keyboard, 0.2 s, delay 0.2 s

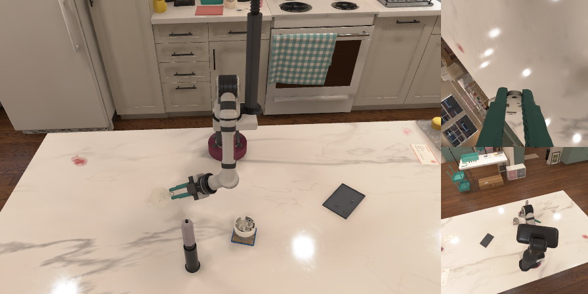R -182 878 799, -80 55 26, 26 69 -67, 17. Camera 964, -1 64 77, 100 2 0

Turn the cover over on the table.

> d5 r3 w4 i9 q5 x5
